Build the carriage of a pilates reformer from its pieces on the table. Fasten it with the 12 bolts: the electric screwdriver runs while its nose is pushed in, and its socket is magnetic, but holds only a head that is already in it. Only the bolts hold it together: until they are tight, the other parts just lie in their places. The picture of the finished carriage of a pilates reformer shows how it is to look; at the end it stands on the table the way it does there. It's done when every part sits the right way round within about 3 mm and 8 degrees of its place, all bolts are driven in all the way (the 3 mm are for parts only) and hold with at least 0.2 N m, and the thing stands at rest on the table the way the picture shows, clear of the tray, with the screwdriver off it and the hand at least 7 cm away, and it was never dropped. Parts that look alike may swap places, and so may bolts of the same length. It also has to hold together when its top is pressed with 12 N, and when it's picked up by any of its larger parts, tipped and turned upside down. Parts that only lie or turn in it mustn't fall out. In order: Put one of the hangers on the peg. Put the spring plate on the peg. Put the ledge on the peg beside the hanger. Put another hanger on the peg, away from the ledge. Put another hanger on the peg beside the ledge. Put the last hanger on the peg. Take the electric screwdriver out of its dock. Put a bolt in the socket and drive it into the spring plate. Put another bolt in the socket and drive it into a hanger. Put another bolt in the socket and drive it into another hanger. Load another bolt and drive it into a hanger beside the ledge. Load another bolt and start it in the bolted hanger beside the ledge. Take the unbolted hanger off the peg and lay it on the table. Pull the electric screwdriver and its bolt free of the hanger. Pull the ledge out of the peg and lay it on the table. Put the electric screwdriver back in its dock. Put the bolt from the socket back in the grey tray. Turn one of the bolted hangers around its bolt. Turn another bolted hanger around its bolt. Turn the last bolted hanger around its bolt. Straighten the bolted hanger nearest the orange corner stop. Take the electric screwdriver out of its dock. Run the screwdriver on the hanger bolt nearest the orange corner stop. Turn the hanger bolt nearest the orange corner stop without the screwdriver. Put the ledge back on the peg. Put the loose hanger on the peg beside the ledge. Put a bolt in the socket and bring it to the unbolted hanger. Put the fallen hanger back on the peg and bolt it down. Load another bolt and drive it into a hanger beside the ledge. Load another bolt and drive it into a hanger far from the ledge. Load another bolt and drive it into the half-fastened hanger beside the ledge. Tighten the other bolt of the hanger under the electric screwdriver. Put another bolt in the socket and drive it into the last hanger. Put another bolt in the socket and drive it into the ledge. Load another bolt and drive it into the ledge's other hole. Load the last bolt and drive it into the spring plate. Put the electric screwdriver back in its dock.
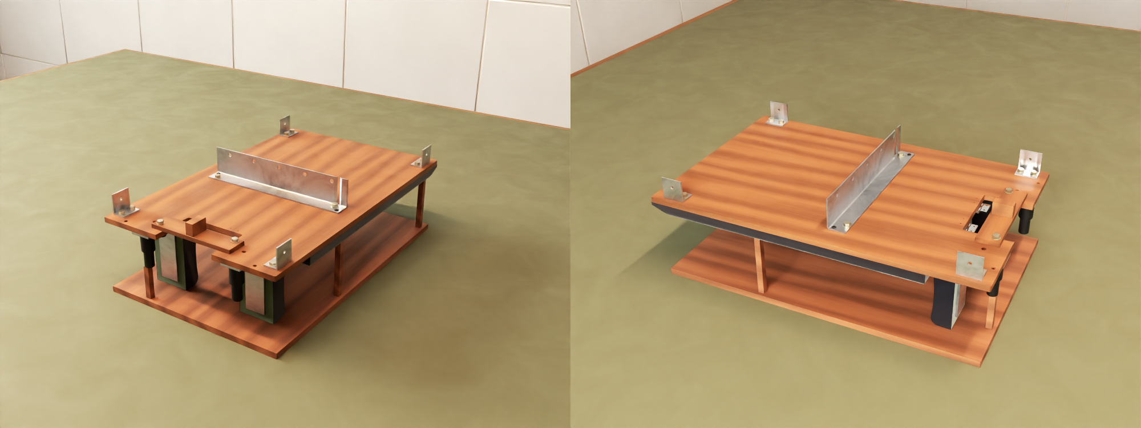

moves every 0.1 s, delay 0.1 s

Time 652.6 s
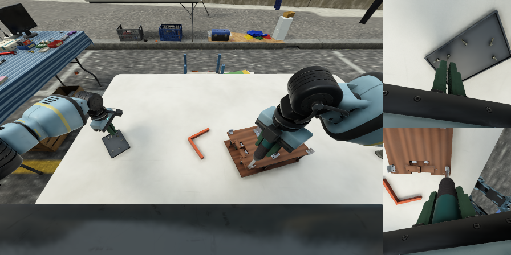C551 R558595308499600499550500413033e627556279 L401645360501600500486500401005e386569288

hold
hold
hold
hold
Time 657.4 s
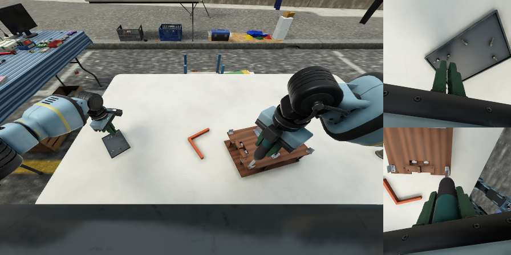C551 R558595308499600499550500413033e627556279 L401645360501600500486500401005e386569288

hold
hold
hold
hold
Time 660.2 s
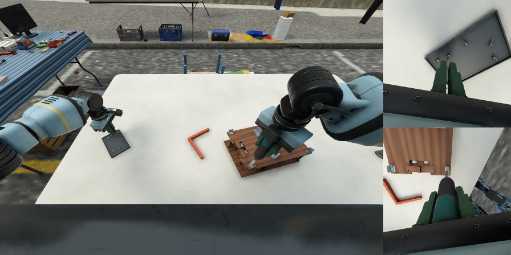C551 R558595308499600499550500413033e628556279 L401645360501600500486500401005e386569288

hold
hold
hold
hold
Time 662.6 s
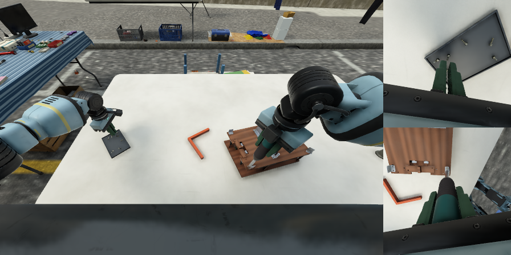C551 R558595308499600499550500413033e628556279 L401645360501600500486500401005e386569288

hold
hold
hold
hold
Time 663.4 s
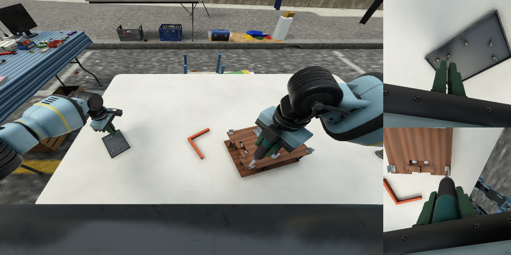C551 R558595308499600499550500413033e628556279 L401645360501600500486500401005e386569288

hold
hold
hold
R500499500
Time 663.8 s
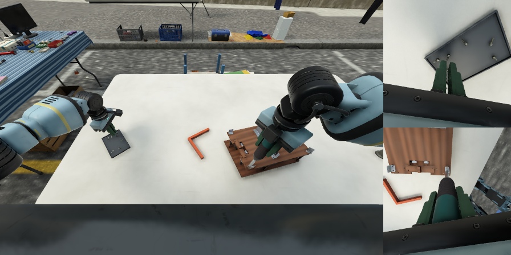C551 R558595308499600499550500413033e627556279 L401645360501600500486500401005e386569288

R500500500
R500500500
R500500500
R500500501
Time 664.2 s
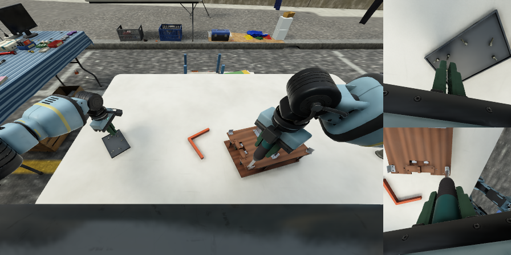C551 R558596308499600499550500413033e627556279 L401645360501600500486500401005e386569288

R501500501
hold
R501499500
hold
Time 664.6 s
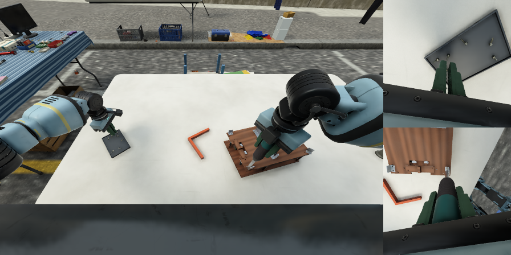C551 R558596308499600500550500413033e628556279 L401645360501600500486500401005e386569288

hold
hold
hold
R501499501
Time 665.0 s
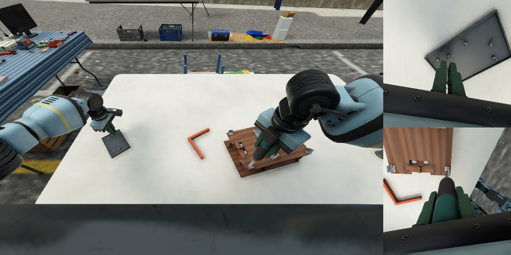C551 R558596308499600500550500413033e628556279 L401645360501600500486500401005e386569288

hold
hold
hold
hold
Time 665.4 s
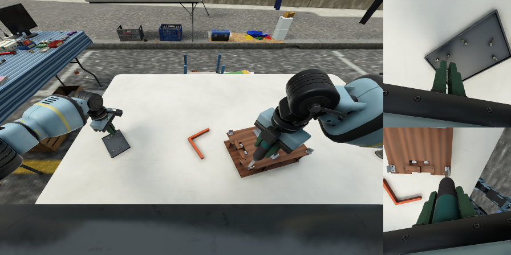C551 R558596308499600499550500413033e628556279 L401645360501600500486500401005e386569288

hold
hold
hold
hold
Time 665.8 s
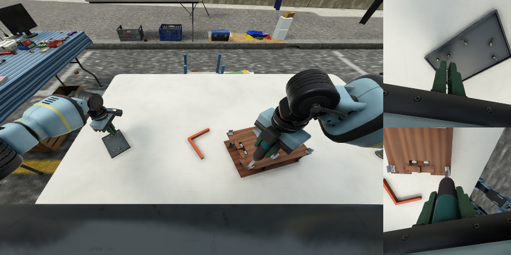C551 R558596308499600499550500413033e628556279 L401645360501600500486500401005e386569288

hold
hold
hold
hold
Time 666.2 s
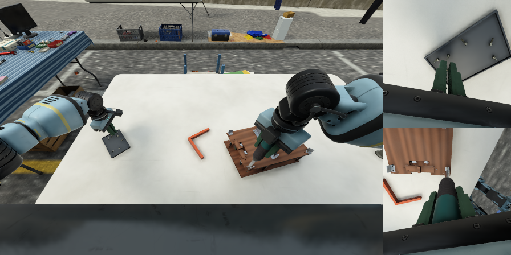C551 R558596308499600499550500413033e628556279 L401645360501600500486500401005e386569288

hold
hold
hold
hold
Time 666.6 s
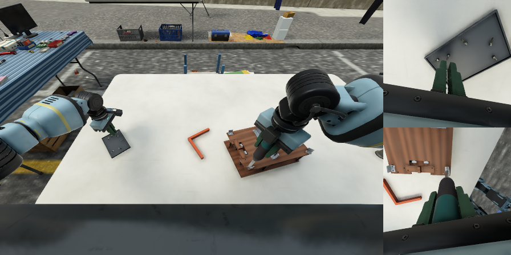C551 R558596308499600499550500413033e628556279 L401645360501600500486500401005e386569288

hold
hold
hold
hold
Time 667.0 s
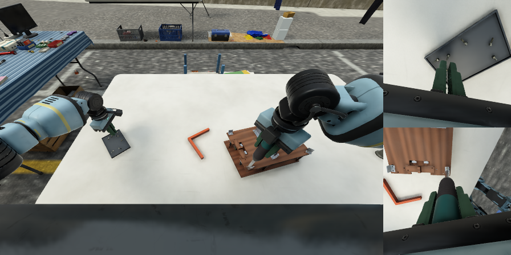C551 R558596308499600499550500413033e628556279 L401645360501600500486500401005e386569288

hold
hold
hold
hold
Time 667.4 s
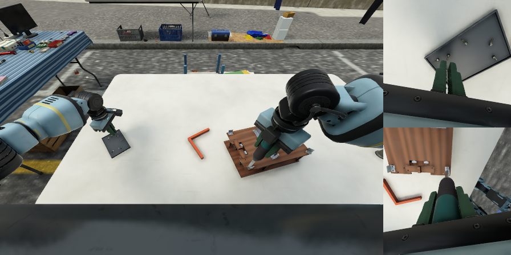C551 R558596308499600499550500413033e628556279 L401645360501600500486500401005e386569288

hold
hold
hold
hold
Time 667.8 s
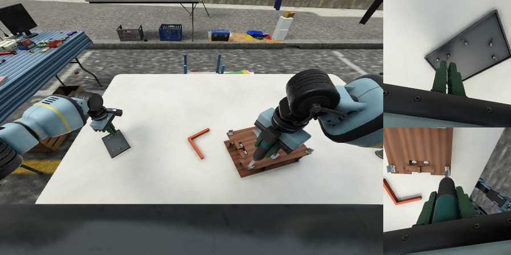C551 R558596308499600499550500413033e628556279 L401645360501600500486500401005e386569288

hold
hold
hold
hold
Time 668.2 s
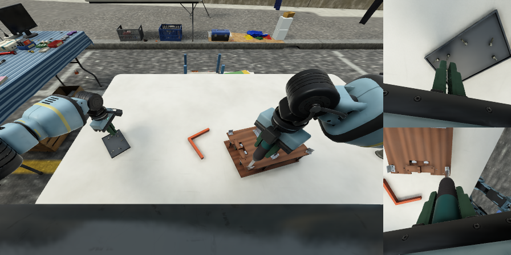C551 R558596308499600499550500413033e628556279 L401645360501600500486500401005e386569288

hold
hold
hold
hold
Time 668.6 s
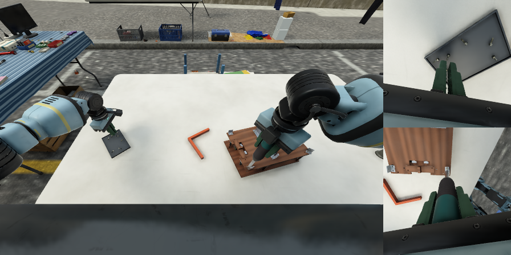C551 R558596308499600499550500413033e628556279 L401645360501600500486500401005e386569288

hold
hold
hold
hold
